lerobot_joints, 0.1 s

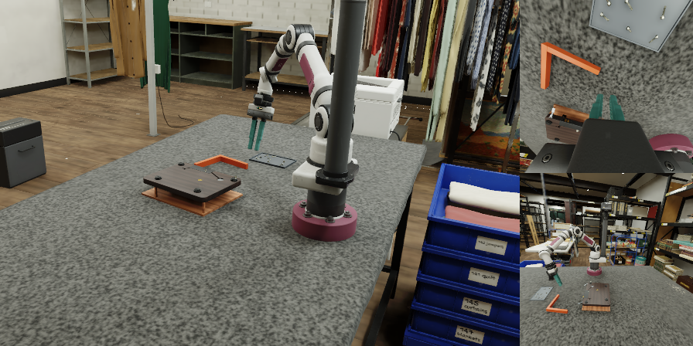R joints 48 49 78 -7 79 6, 336 -281 92, 3 32 -95, -99 -10 -7, 12. Camera -286 1144 587, 36 -86 -36, -92 -40 4
{"j1.pos": 47.7, "j2.pos": 48.5, "j3.pos": 78.4, "j4.pos": -6.8, "j5.pos": 78.7, "j6.pos": 6.0, "grip.pos": 15}

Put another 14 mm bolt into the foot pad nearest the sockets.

{"j1.pos": 49.8, "j2.pos": 47.4, "j3.pos": 81.4, "j4.pos": -9.8, "j5.pos": 67.3, "j6.pos": 9.6, "grip.pos": 15}
